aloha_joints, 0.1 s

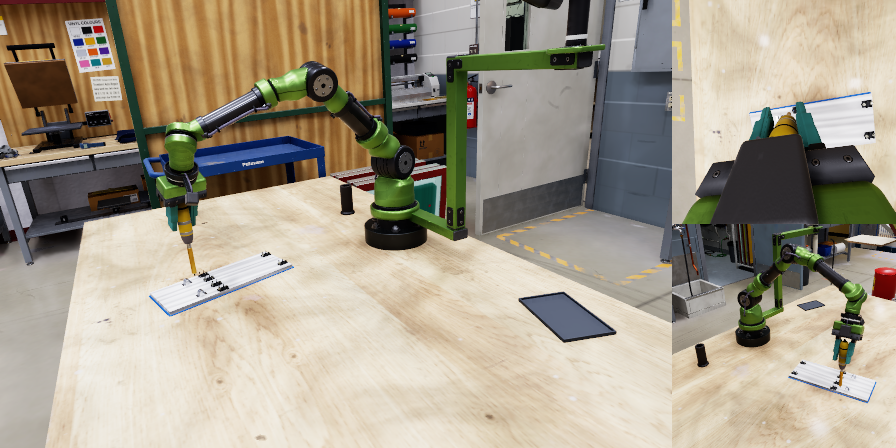R joints -16 41 -21 73 -33 74 61, 538 -62 153, 11 -42 -90, -97 -24 0, 34. Camera 621 1013 473, -38 -86 -33, -90 43 -8
[-0.282, 0.707, -0.372, 1.272, -0.576, 1.287, 1.064, 0.36]

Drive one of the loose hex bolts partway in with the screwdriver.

[-0.282, 0.701, -0.373, 1.280, -0.577, 1.285, 1.063, 0.00]
